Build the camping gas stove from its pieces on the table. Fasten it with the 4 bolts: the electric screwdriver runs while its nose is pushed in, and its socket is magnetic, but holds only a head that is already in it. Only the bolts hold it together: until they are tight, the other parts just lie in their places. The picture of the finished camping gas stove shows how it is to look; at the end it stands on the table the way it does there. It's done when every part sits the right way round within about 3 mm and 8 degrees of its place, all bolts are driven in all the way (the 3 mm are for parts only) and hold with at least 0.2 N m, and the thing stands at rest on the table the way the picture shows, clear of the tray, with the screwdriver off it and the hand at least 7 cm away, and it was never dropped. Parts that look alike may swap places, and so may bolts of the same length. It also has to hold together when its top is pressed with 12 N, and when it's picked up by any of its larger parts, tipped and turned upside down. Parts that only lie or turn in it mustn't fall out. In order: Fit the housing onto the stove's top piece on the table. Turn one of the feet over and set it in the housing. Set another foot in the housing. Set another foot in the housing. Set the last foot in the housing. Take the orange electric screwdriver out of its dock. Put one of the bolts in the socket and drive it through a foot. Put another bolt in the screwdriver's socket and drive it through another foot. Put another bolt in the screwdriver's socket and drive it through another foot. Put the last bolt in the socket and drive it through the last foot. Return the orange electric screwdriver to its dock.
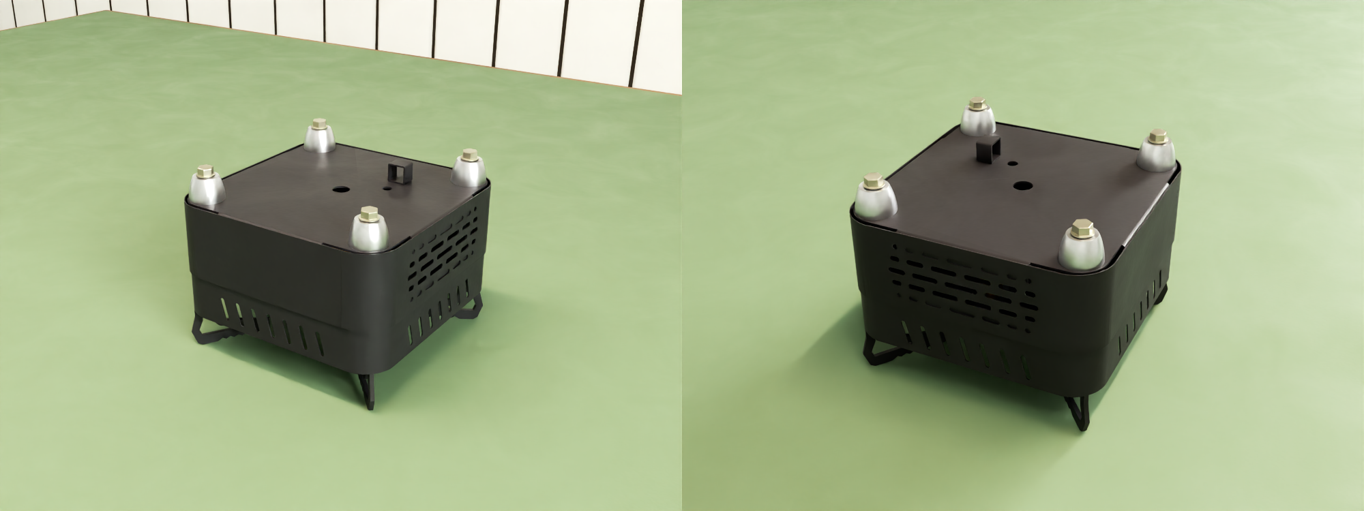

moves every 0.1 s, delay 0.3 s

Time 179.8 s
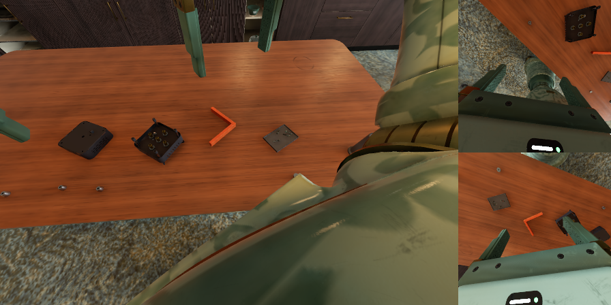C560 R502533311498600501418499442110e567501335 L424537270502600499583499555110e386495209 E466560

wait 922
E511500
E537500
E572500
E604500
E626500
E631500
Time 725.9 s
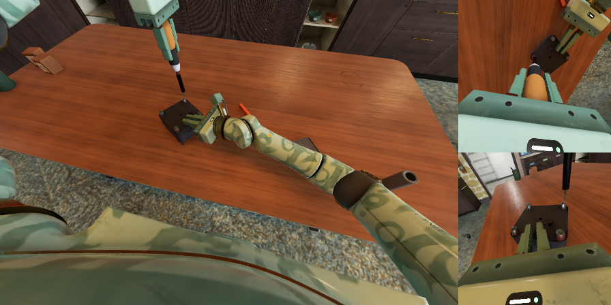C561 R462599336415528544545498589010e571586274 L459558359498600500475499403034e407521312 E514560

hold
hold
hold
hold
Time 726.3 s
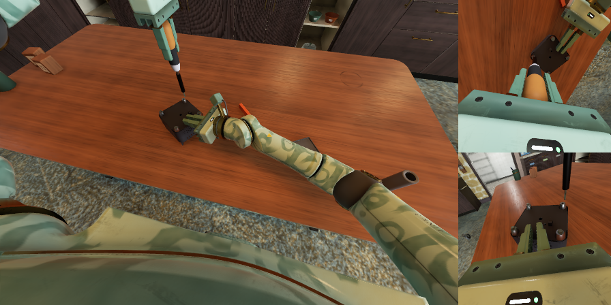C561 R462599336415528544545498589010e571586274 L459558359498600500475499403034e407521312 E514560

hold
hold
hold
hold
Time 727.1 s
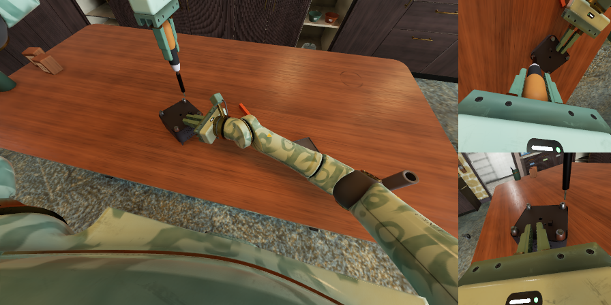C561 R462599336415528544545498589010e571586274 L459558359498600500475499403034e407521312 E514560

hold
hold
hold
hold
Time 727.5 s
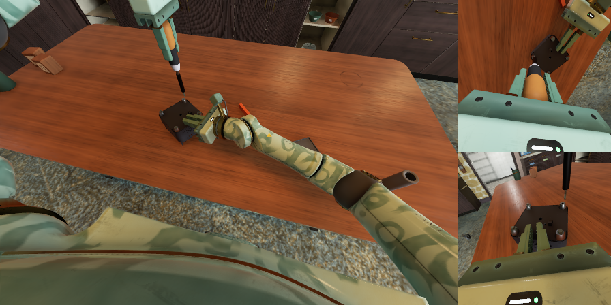C561 R462599336415528544545498589010e571586274 L459558359498600500475499403034e407521312 E514560

hold
hold
hold
hold
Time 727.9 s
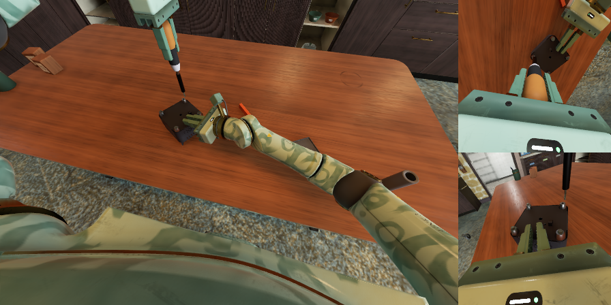C561 R462599336415528544545498589010e571586274 L459558359498600500475499403034e407521312 E514560

hold
hold
hold
hold
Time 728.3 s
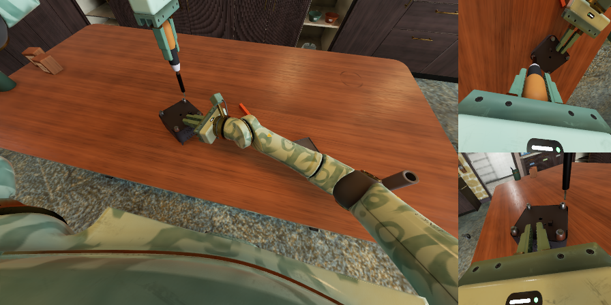C561 R462599336415528544545498589010e571586274 L459558359498600500475499403034e407521312 E514560

hold
hold
hold
hold
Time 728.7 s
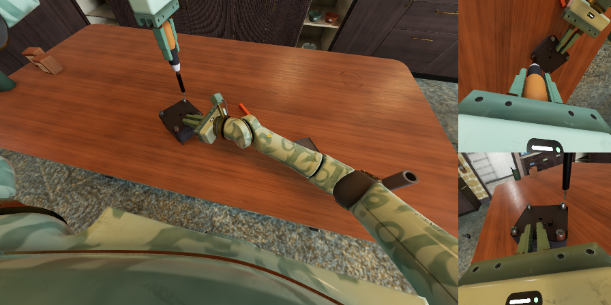C561 R462599336415528544545498589010e571586274 L459558359498600500475499403034e407521312 E514560

hold
hold
hold
L499500500
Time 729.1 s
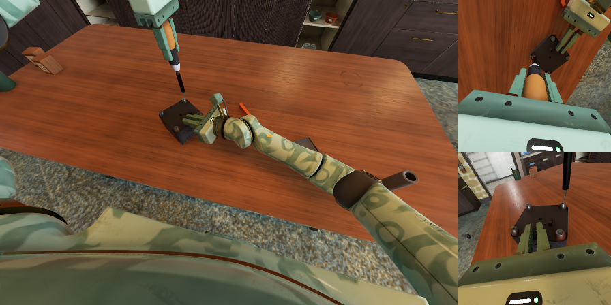C561 R462599336415528544545498589010e571586274 L459558359498600500475499403034e407521312 E514560

L497501501
L494501502
L494501503
L494502503
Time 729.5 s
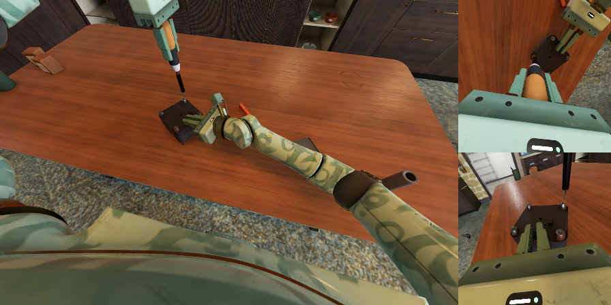C561 R462599336415528544545498589010e571586274 L459559359498600500475499403034e406522312 E514560

L495503502
L496504501
L498504501
L499505501
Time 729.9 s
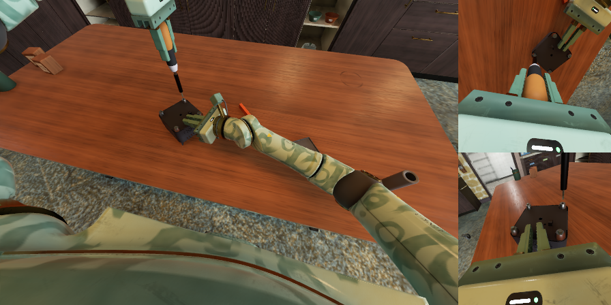C561 R462599336415528544545498589010e571586274 L456560360498600500475499403034e405523311 E514560

L500505501
L500504500
L500505500
L500507500
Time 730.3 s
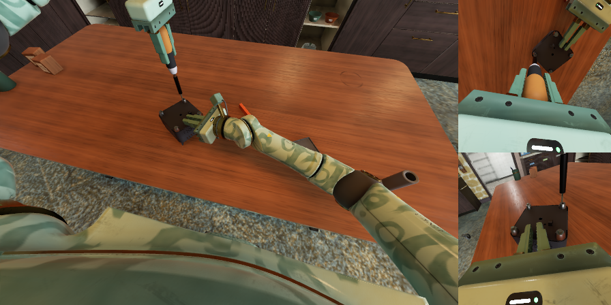C561 R462599336415528544545498589010e571586274 L456562360498600500475499403034e405524311 E514560

L500507500
R500500501500500500500 L500498501
L499497501
hold
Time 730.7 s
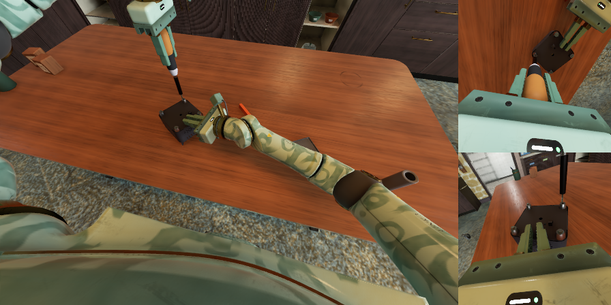C561 R462599337415528544545498589010e571586274 L456563360498600500475500403034e404525312 E514560

hold
L500501499
hold
hold
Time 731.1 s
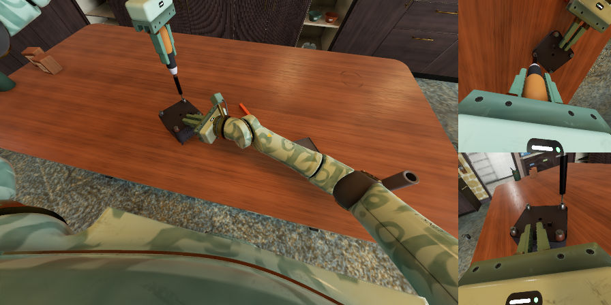C561 R462599336414528544545498589010e571586273 L456562360498600500475500403034e405524311 E514560

hold
L501498499
L504493498
L507490496
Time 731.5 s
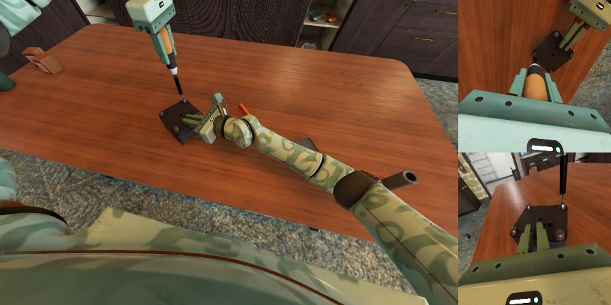C561 R462599337415528544545498589010e571586273 L456562360498600500475500403034e405524311 E514560

L509491495
L507495496
hold
hold
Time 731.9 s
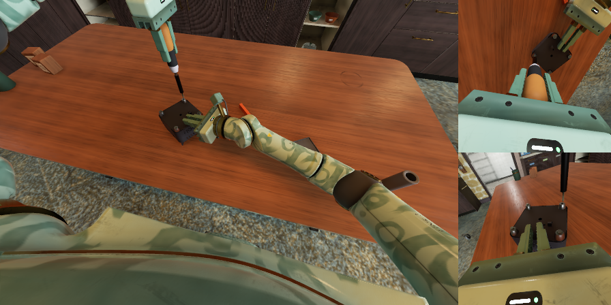C561 R462599336415528544545498589010e571586273 L458559359498600500475499403034e406523311 E514560

L500498499
hold
hold
hold
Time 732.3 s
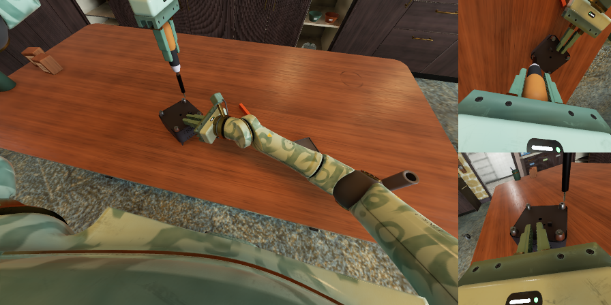C561 R462599336415528544545498589010e571586273 L459559359498600500475499403034e406522312 E514560

hold
hold
hold
hold
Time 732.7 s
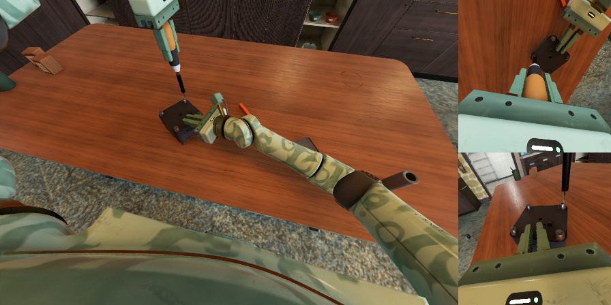C561 R462599336415528544545498589010e571586273 L459559359498600500475499403034e406522312 E514560

hold
hold
hold
hold
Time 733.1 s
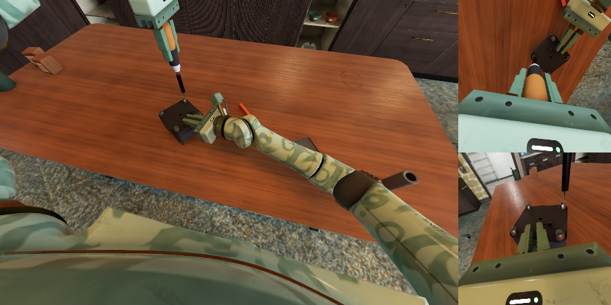C561 R462599336415528544545498589010e571586273 L459559359498600500475499403034e406522312 E514560

hold
hold
hold
hold
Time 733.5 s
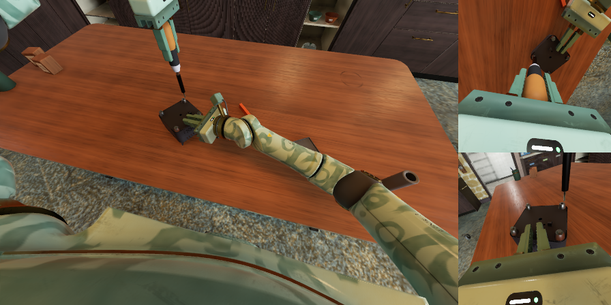C561 R462599336415528544545498589010e571586273 L459559359498600500475499403034e406522312 E514560

hold
hold
hold
hold
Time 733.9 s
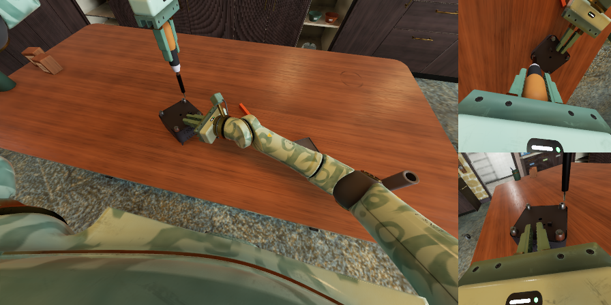C561 R462599336415528544545498589010e571586273 L459559359498600500475499403034e406522312 E514560

hold
hold
hold
hold
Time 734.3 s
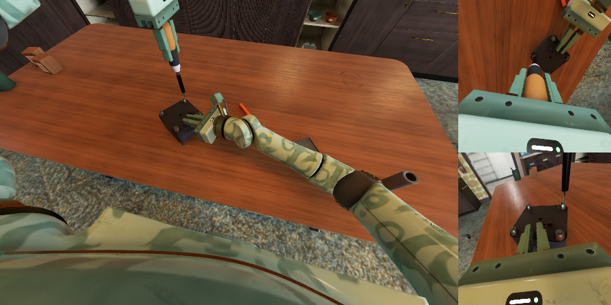C561 R462599336415528544545498589010e571586273 L459559359498600500475499403034e406522312 E514560

hold
hold
hold
hold
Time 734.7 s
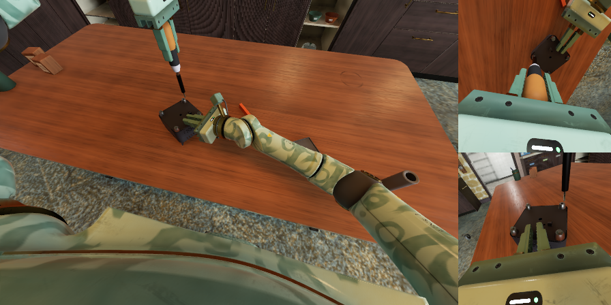C561 R462599336415528544545498589010e571586273 L459559359498600500475499403034e406522312 E514560

hold
hold
hold
hold
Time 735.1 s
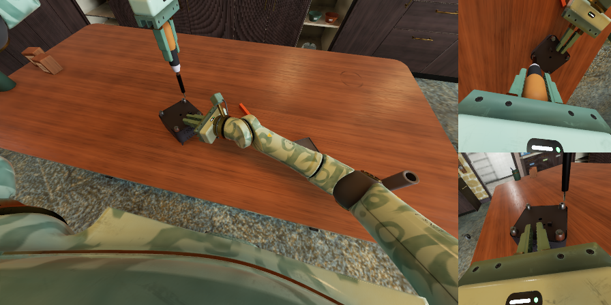C561 R462599336415528544545498589010e571586273 L459559359498600500475499403034e406522312 E514560

hold
hold
hold
hold
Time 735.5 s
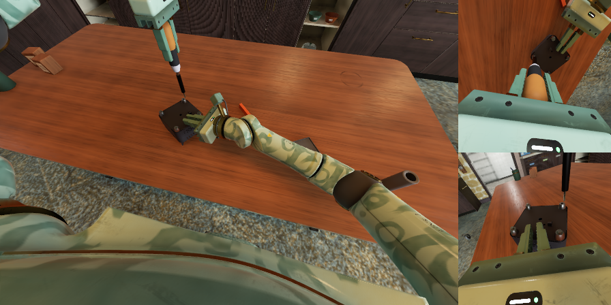C561 R462599336415528544545498589010e571586273 L459559359498600500475499403034e406522312 E514560

hold
hold
hold
hold
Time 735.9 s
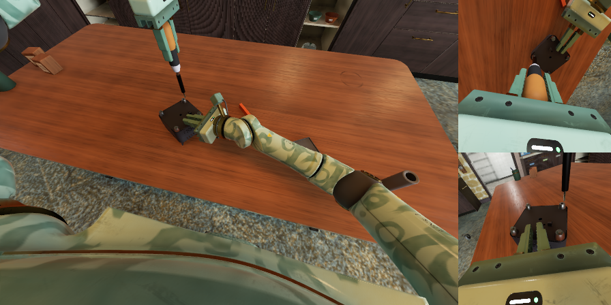C561 R462599336415528544545498589010e571586273 L459559359498600500475499403034e406522312 E514560

hold
hold
hold
hold
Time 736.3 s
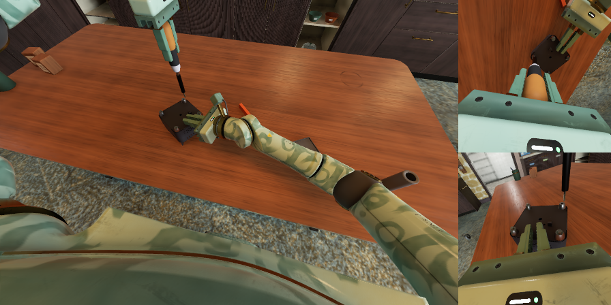C561 R462599336415528544545498589010e571586273 L459559359498600500475499403034e406522312 E514560

hold
hold
hold
hold
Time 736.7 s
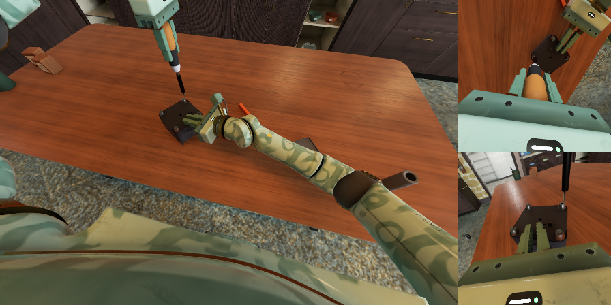C561 R462599336415528544545498589010e571586273 L459559359498600500475499403034e406522312 E514560

hold
hold
hold
hold
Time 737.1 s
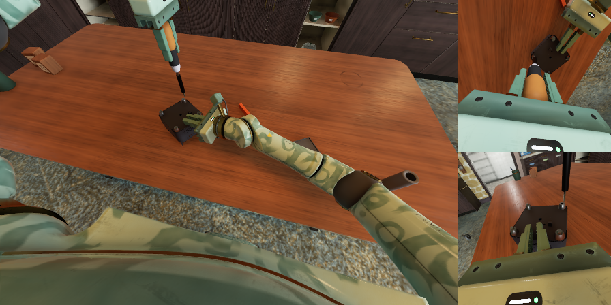C561 R462599336415528544545498589010e571586273 L459559359498600500475499403034e406522312 E514560

L498499500
L496500501
L495500501
L496501501
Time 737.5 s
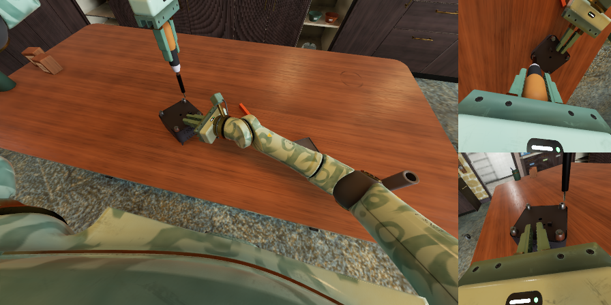C561 R462599336415528544545498589010e571586273 L459559359498600500475499403034e406522312 E514560

L497503501
L498504501
L499504500
L500504499
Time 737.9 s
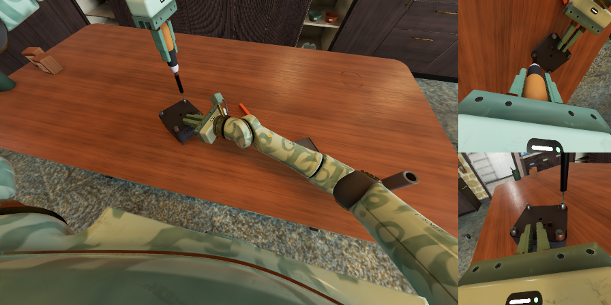C561 R462599336415528544545498589010e571586273 L457560359498600500475499403034e406522311 E514560

L500504499
L500504500
L500504500
L500503500
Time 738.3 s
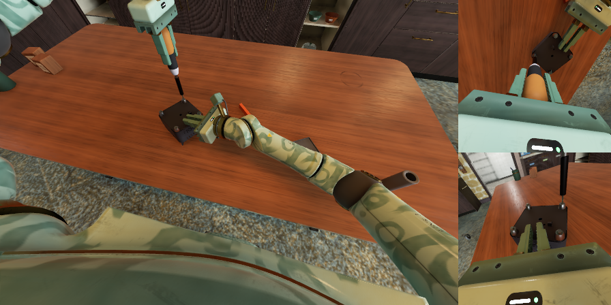C561 R462599336415528544545498589010e571586273 L457562360498600500475499403034e405524311 E514560

L500502500
L500501499
L500501499
hold
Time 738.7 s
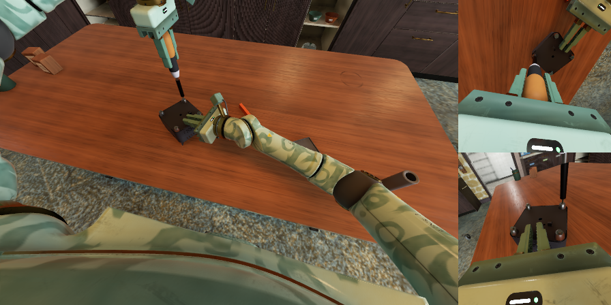C561 R462599336415528544545498589010e571586273 L457564360498600500475499403034e405525311 E514560

hold
hold
hold
hold
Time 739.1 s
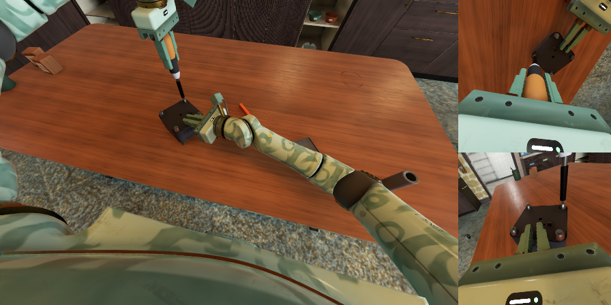C561 R462599336415528544545498589010e571586273 L457565360498600500475499403034e405526311 E514560

hold
hold
R500501499
R500502499
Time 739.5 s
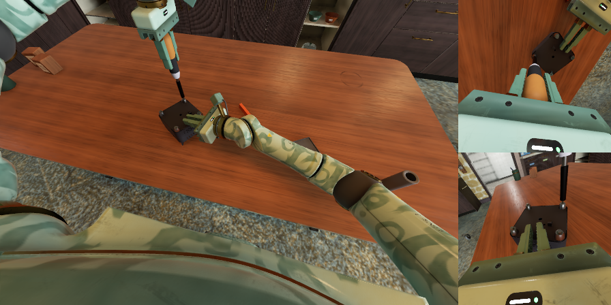C561 R462599336415528544545498589010e571586273 L457565360498600500475499403034e405526311 E514560

R500503499
hold
R500504499
hold
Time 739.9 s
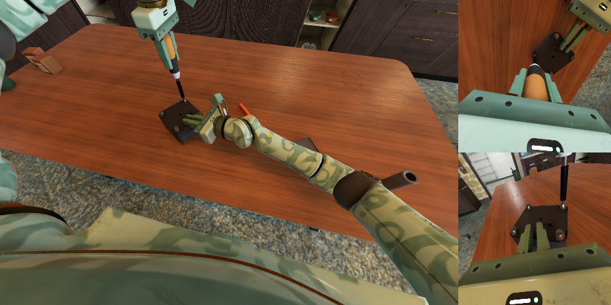C561 R462599336414527544545498589010e571586273 L457565360498600500475499403034e405526311 E514560

hold
R500504500
hold
hold
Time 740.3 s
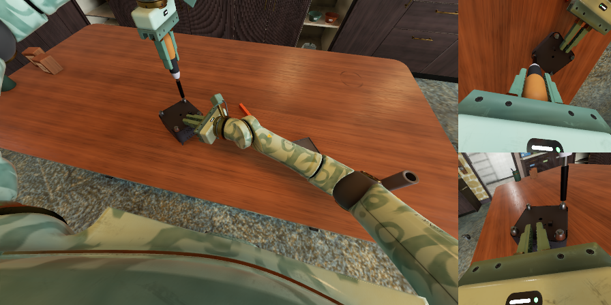C561 R462599336414527544545498589010e571586273 L457565360498600500475499403034e405526312 E514560

hold
L500501500
L500504500
L500505500
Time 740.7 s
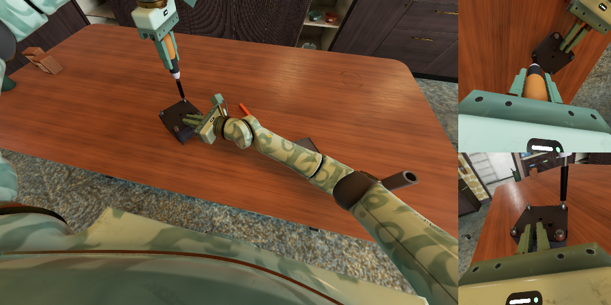C561 R462599337414527544545498589010e571586273 L457565360498600500475499403034e405526312 E514560

L500506500
hold
L500504500
L500504500
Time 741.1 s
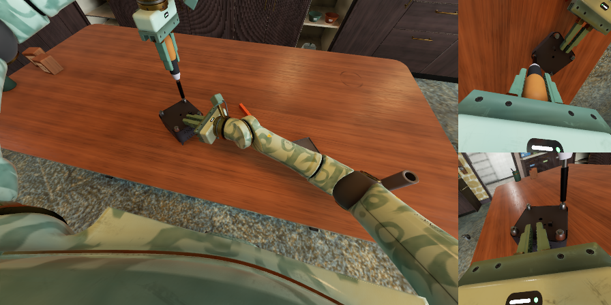C561 R462599337414527544545498589010e571586273 L457566360498600500475499403034e405527312 E514560

L500505500
L500505500500500499500
hold
hold
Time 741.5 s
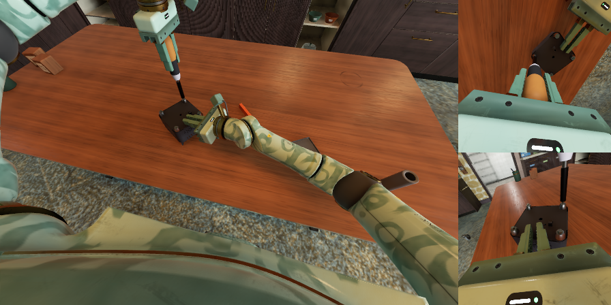C561 R462599337414527544545498589010e571586273 L457567360498600500475499403034e405527312 E514560

L500505500
hold
hold
hold
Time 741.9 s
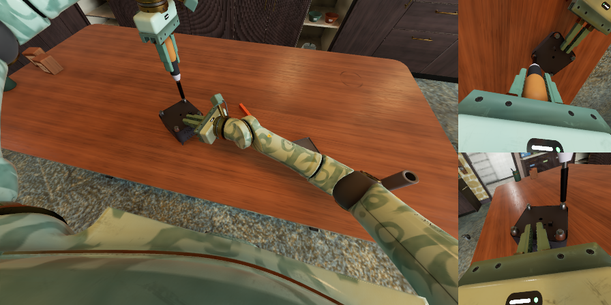C561 R462599337414527544545498589010e571586273 L457567360498600500475500403034e404527312 E514560

L500505500
hold
hold
hold
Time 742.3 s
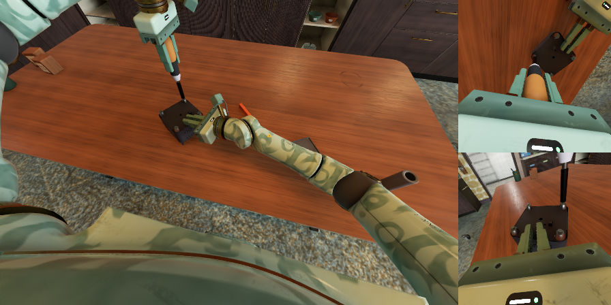C561 R462599337414527544545498589010e571586273 L457567360498600500475500403034e404527312 E514560

L500505500
hold
hold
L500505501
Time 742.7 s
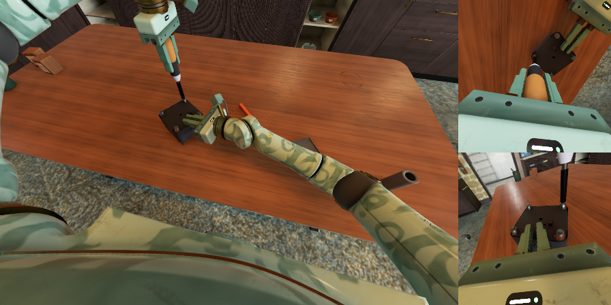C561 R462599337414527544545498589010e571586273 L457567360498600500475500403034e404527312 E514560

hold
L500505500
hold
L500505500
